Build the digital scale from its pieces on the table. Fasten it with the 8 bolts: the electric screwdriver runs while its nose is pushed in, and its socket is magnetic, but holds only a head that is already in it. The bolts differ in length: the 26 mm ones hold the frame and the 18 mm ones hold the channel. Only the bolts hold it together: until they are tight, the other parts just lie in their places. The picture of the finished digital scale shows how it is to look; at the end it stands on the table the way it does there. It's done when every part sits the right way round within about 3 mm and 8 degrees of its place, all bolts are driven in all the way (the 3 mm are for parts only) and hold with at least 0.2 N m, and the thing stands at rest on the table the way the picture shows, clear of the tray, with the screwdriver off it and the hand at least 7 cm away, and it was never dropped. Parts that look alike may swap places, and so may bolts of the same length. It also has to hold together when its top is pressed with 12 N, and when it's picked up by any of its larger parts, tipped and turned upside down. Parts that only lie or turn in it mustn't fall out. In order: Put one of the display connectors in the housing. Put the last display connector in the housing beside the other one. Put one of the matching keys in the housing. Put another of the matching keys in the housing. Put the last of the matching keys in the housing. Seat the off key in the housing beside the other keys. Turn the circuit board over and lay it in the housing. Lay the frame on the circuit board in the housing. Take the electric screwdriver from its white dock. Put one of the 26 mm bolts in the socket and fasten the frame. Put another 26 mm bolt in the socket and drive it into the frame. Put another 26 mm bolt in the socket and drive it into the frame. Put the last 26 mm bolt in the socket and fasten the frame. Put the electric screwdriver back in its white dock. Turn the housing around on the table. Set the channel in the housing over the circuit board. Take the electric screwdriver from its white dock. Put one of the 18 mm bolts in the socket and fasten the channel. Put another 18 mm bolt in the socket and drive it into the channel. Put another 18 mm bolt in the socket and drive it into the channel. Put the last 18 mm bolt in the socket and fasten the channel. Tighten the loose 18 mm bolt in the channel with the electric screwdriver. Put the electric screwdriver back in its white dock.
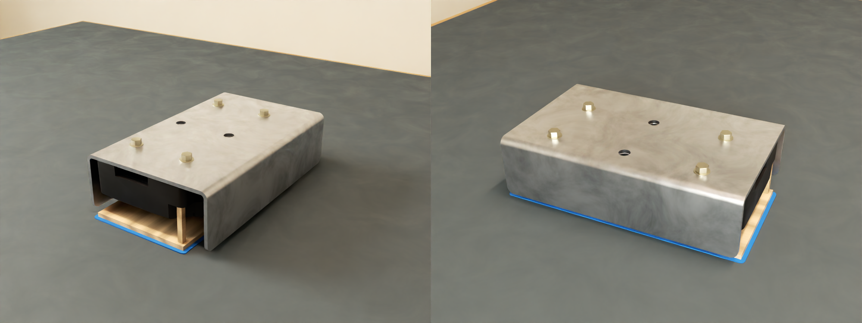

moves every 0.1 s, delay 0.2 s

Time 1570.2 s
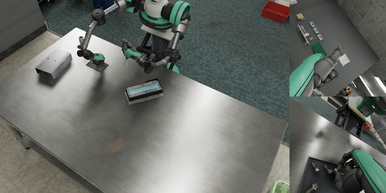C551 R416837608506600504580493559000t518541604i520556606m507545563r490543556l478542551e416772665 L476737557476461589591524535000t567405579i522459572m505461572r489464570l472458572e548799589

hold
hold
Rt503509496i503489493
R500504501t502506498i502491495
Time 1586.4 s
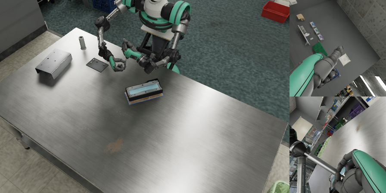C551 R472793557598505483483518403000t517540606i519555608m507545563r490543556l478542551e420792673 L476737557476462589590524535000t567405579i522459572m505461572r489464570l472458572e548799589

R489502506503498500500t500497500i499503500
R497507508506496499500t500494501i499505500m500500502r500499501l500499501
R519513507510494497500t500494501i499506499m500499505r500498504l500500503e500495496
R540518506513493496500t500495500m500498507l500499504 L502499501
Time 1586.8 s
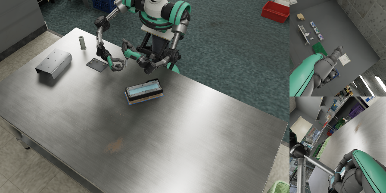C551 R468793558599505486485520403000t517537606i518558608m507545563r490543556l478542551e419791674 L476737557476461589591524535000t567405579i522459572m505461572r489464570l472458572e548799589

R550520506515492496500m499499507r500498504l501498506 L509502501498499499500e511504499
R549521506515492496500m499500506r500499505l501498503 L519505502496497498500
R538515504511493497500l500500502 L530509502495495496500
R525509503507495499500i500499500r500501503l500500502 L539512502493494495500
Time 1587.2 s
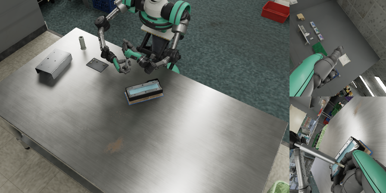C551 R485801562600501497497540408007t517532606i518563608m506543571r490540561l478540557e422791669 L479738558474463589590524536000t567405579i522459572m505461572r489464570l472458572e552801589

R517507503505497499500r500500502 L544513503492494495500
R515507503505498499500m500500501 L546514504491494495500
R515506503505498499500r500500501 L546515504491493494500
R513504502504498499500 L545515504491493495500
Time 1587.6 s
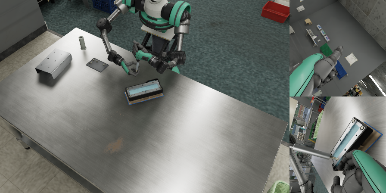C551 R496806563600498504504550413007t517531606i518563608m506543573r490540566l478540559e425791665 L495744559464473589588520542000t567405579i522459572m505461572r489464570l472458572e568808592

R511504502503498499500 L542517504492495495500
R509503502502498499500 L536519504493496495500e532504512
R507502502502499500500 L522519503495497497500i500500496
R505502501502499500500 L509518502497499499500
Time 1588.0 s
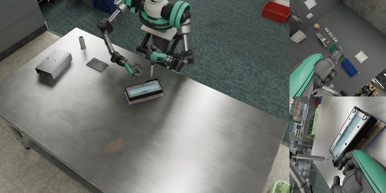C551 R501808564600496507508555417007t517531606i518563608m506543574r490540566l478540559e427792663 L513753560453487587585518549000t567405579i522459572m505461572r489464570l472458572e583811597

L502512501
hold
hold
R501499501
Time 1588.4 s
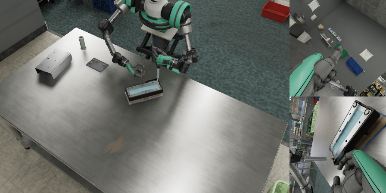C551 R503809565600495508509557418007t517531606i518563608m506543574r490540566l478540559e427791663 L517759561451490586585518550000t567405579i522460572m505461571r489464570l472458572e585813600

hold
hold
hold
hold
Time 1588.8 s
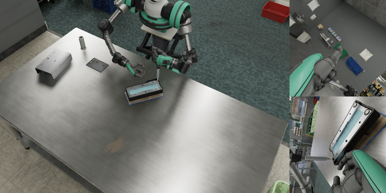C551 R503809565600495508509556418007t517531606i518563608m506543574r490540566l478540559e427791663 L517759561451490587585518550000t567405579i522460572m505461571r489464570l472458572e585812600

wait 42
L501499500499500500500
L505500499500500503500
L510501498501500506500
L511502498501500506500
L510503499501500506500
L507504499501500504500
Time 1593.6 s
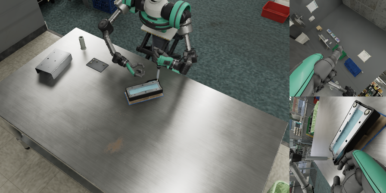C551 R503809565600495508509556418007t517531606i518563608m506543574r490540566l478540559e427791663 L520760560451486586583522550000t567405579i522460572m505461571r489464570l472458572e585814602

L503505500
L501503500
L500502500
hold
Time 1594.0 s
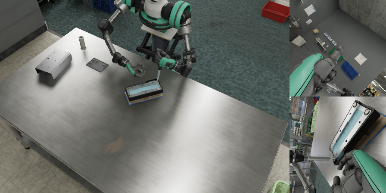C551 R503809565600496508509556418007t517531606i518563608m506543574r490540566l478540559e427791663 L523762560452483586582525551000t567405579i522460572m505461571r489464570l472458572e584815603

L500500501
L501500500
L502500499
L502500499
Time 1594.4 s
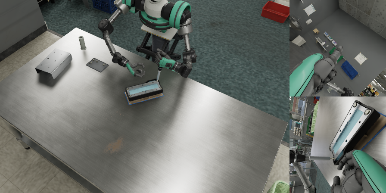C551 R503809565600496508509556418007t517531606i518563608m506543574r490540566l478540559e427791663 L523762560452483586582526551000t567405579i522460572m505461571r489464570l472458572e584815603

L502499500
L503499500
hold
L501499500499500499500
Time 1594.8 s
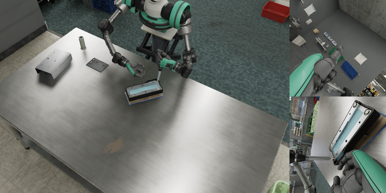C551 R503809565600495508509556418007t517531606i518563608m506543574r490540566l478540559e427791663 L524762559452483586582526551000t567405579i522460572m505461571r489464570l472458572e584815603

L498500501499500497500
L496500503498500496500
L494500504498500495500
L491500504498500494500
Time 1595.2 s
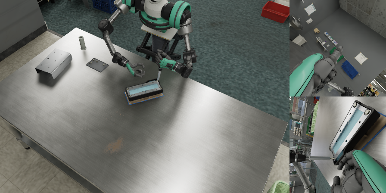C551 R503809565600495508509556418007t517531606i518563608m506543574r490540566l478540559e427791663 L523763560452485586583524550000t567405579i522460572m505461571r489464570l471458572e585815603

L488500505497500494500
L488500504497499495500
L490500503498499495500
L494500503
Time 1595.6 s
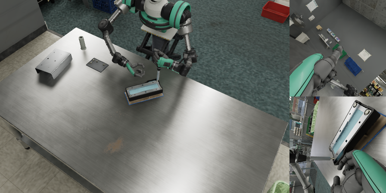C551 R503809565600495508509556418007t517531606i518563608m506543574r490540566l478540559e427791663 L518763561451490587584520550000t567405579i522460572m505461571r489464570l472458572e585814602

hold
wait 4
L500500500
L500502500
L500504501
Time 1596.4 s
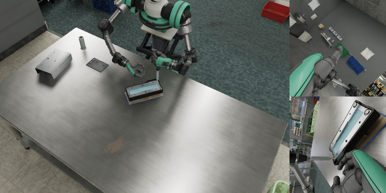C551 R503809565600495508509556418007t517531606i518563608m506543574r490540566l478540559e427791663 L517764562451492587585518550000t567405579i522460572m505461571r489464570l472458572e585814602

L500504501
L500503501
L500504501
L501504501
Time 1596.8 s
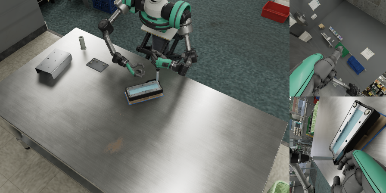C551 R503809565600495508509556418007t517531606i518563608m506543574r490540566l478540559e427791663 L517766562451492587585518550000t567405579i522460572m505461571r489464570l472458572e585814602

L501504500
L500504500
L500504501
L500505501
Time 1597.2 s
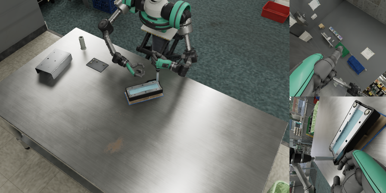C551 R503809565600496508509556418007t517531606i518563608m506543574r490540566l478540559e427791663 L517768562451492587585518550000t567405579i522460572m505461571r489464570l472458572e585815603

hold
L500504499
hold
hold
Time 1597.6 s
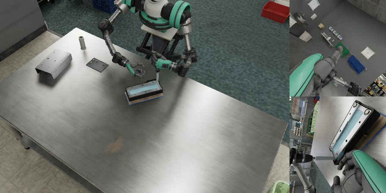C551 R503809565600496508509556418007t517531606i518563608m506543574r490540566l478540559e427791663 L517769562451493587585518550000t567405579i522460572m505461571r489464570l472458572e586815603

L500504499
hold
hold
hold
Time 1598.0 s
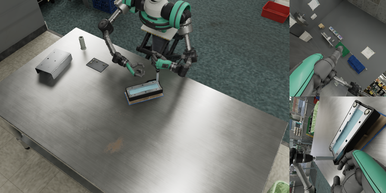C551 R503809565600495508509556418007t517531606i518563608m506543574r490540566l478540559e427792663 L517769562451493587585519550000t567405579i522460572m505461571r489464570l472458572e586815604

L500504498
hold
hold
L500504499
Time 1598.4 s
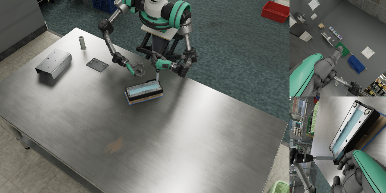C551 R503809565600495508509556418007t517531606i518563608m506543574r490540566l478540559e427791663 L517769562451493587585518550000t567405579i522460572m505461571r489464570l472458572e586815604

hold
hold
L500504499
hold
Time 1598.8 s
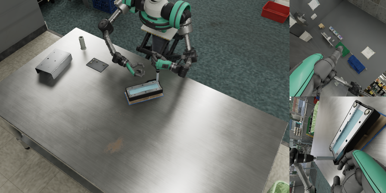C551 R503809565600496508509556418007t517531606i518563608m506543574r490540566l478540559e427791663 L517770562451493587585519550000t567405579i522460572m505461571r489464570l472458572e586815604

hold
L500504498
hold
hold
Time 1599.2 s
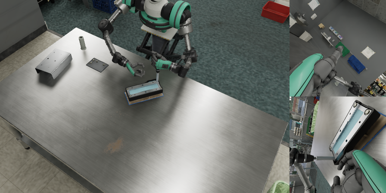C551 R503809565600496508509556418007t517531606i518563608m506543574r490540566l478540559e427791663 L517770562451493587585519550000t567405579i522460572m505461571r489464570l472458572e586815604

L499504499
hold
L500504499
hold
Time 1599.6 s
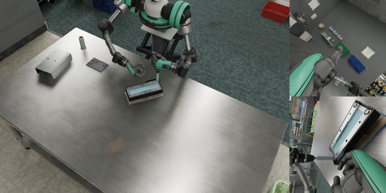C551 R503809565600496508509556418007t517531606i518563608m506543574r490540566l478540559e427791663 L517770562451493587585518550000t567405579i522460572m505461571r489464570l472458572e585815604

L500504498
hold
L500504499
L500504499
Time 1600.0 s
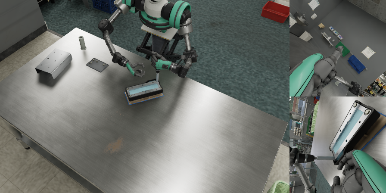C551 R503809565600496508509556418007t517531606i518563608m506543574r490540566l478540559e427791663 L517770562451493587585518550000t567405579i522460572m505461571r489464570l472458572e586815604

hold
L500504498
L500504499i500500496
hold
